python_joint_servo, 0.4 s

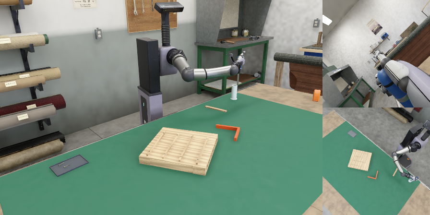R joints 120 114 63 101 0 -46 -3, 422 -371 310, 29 94 17, 95 -30 6, 0, tips 57 79 66, 18 37 76, 4 31 71, -9 35 71. Torso joints 702. Base. Camera -787 -1781 654, 37 85 -37, 91 -41 -4
arm.servo_j([2.090, 1.990, 1.092, 1.769, -0.009, -0.802, -0.049])
arm.gripper.move(0.000)
arm.move_thumb(0.057, 0.079, 0.066)
arm.move_index(0.018, 0.037, 0.076)
arm.move_middle(0.004, 0.031, 0.071)
arm.move_ring(-0.009, 0.035, 0.071)
torso.move(0.702)
base.move(0.000, 0.000, 0.000)

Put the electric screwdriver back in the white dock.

arm.servo_j([2.098, 1.957, 1.058, 1.832, 0.007, -0.816, -0.064])
arm.gripper.move(0.001)
arm.move_thumb(0.054, 0.081, 0.067)
arm.move_index(0.018, 0.036, 0.070)
arm.move_middle(0.004, 0.031, 0.064)
arm.move_ring(-0.009, 0.034, 0.067)
